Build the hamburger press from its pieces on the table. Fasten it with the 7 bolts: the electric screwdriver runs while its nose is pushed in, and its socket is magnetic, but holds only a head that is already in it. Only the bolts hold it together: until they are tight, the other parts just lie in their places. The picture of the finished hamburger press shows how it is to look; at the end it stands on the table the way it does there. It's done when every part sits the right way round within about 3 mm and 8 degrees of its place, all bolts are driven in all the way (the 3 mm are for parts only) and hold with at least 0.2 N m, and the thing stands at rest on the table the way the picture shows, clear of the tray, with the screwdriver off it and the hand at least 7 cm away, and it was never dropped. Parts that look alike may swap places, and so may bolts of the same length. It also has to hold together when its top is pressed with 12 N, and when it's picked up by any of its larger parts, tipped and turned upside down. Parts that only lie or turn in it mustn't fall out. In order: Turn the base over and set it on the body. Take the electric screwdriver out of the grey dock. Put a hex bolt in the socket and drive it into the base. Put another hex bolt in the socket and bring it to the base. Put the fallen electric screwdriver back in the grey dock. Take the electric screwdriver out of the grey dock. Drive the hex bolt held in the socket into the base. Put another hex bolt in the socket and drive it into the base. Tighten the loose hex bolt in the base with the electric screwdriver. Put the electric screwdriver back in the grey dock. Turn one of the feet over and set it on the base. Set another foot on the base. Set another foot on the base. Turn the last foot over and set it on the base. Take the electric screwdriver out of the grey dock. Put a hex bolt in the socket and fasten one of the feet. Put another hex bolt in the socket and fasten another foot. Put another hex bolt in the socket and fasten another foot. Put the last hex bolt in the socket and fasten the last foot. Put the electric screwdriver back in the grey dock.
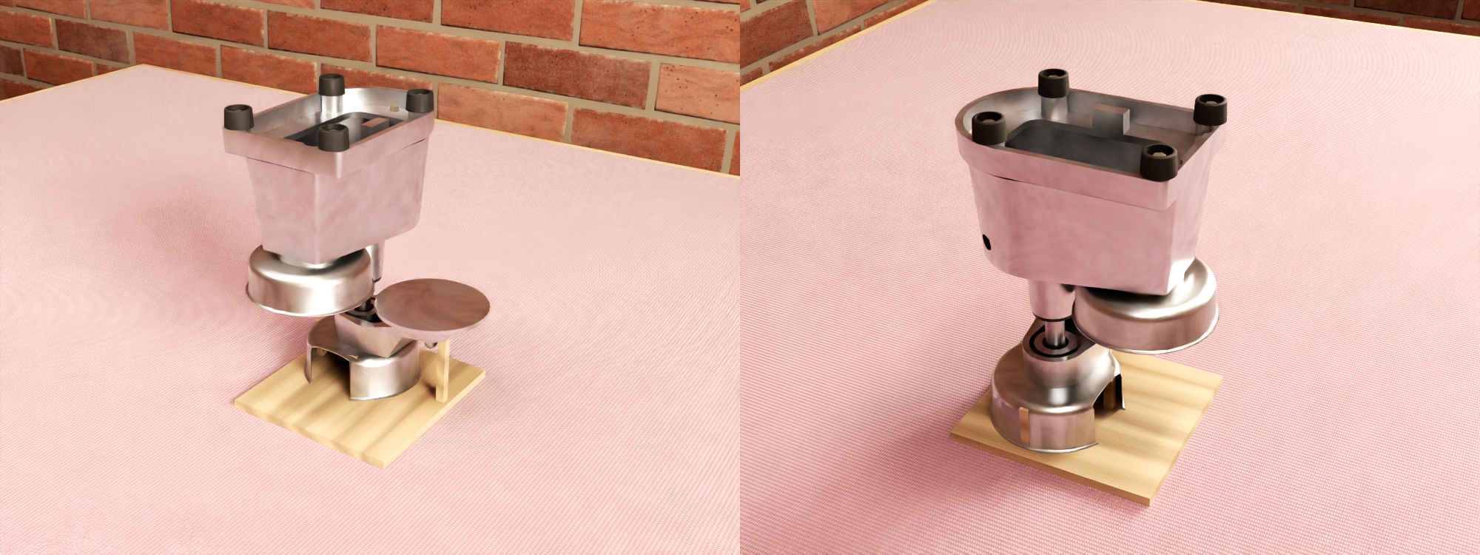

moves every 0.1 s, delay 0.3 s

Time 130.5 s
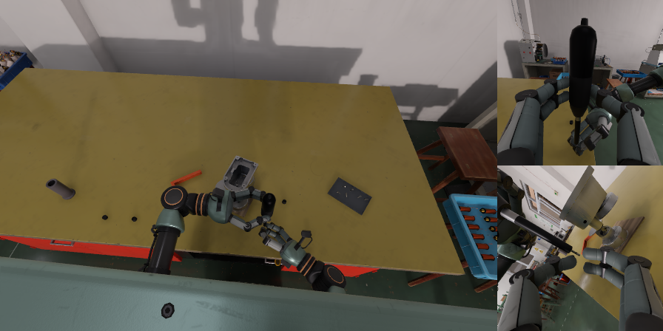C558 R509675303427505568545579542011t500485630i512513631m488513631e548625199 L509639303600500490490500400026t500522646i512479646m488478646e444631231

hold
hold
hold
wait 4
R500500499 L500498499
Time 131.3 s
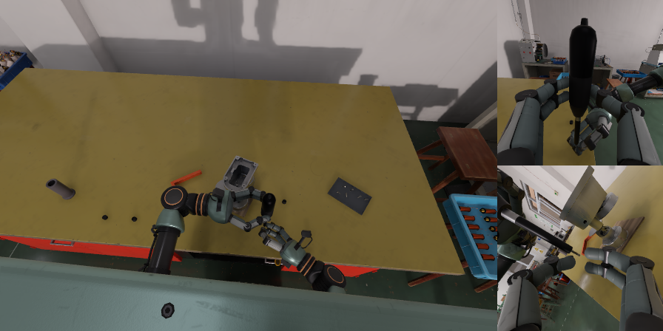C558 R509675303427505568545579542012t500485629i512514631m488514631e548625200 L509639303600500490490500400026t500521645i512478646m488478646e444631231

R500501499 L500496499
R500503499 L500494499
R500505499 L500492499
R500506500t500499500i500501500m500501500 L500488499
R500505501t500499500i500500499 L500484499
R500500502501499499500t500493500i500506500m500507500 L500480499
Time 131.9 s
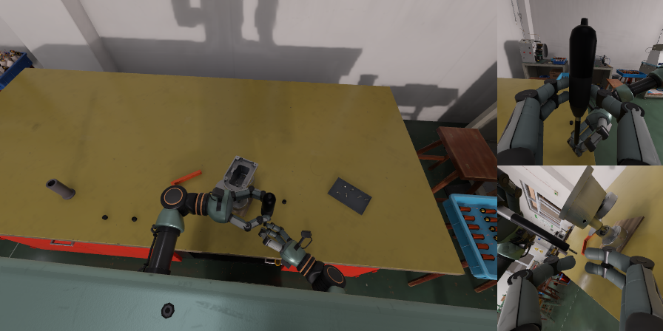C558 R509676303427505568545579542012t500485629i512514631m488514631e548626200 L509637303600500490490500400026t500521645i512478646m488478646e444631230

R501495504503498499500t500497500i500503500m500504500 L500476499
R503488509505496498500t500492500i500508500m500508499 L499475502
R505481515508493497500t500492500i500508500m500508500 L498475507
R506473522511491497500t500492501i500508500 L497479516
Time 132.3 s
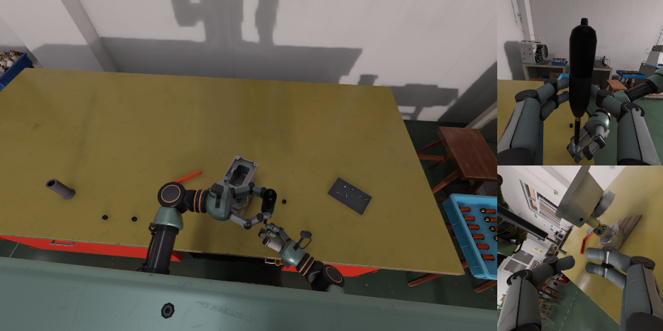C558 R509678303426505567545578543018t500482629i512516631m488517631e549626202 L509631303600500490490500400026t500521645i512478646m488478646e445631230

R507468526513490496500t500490500i500511500m500510500 L497485526500501500500
R509465529514488495500m500508500 L496491536
R509461531516487495500 L494495545
R509461532517487495500 L494498548500501500500
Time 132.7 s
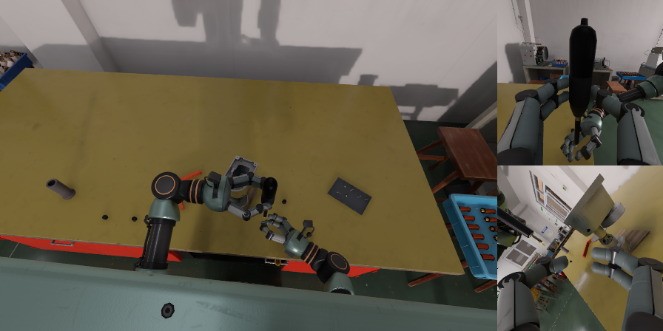C558 R511669310420500560543570557034t500473630i512525631m488525631e553629209 L508622308600501490490500400026t500521645i512479646m488478646e444632238

R508460532518486495500 L494498549
R508461532517487495500 L495498547
R509459532517487495500 L495498547501500500500
R509458532517486495500 L495499542
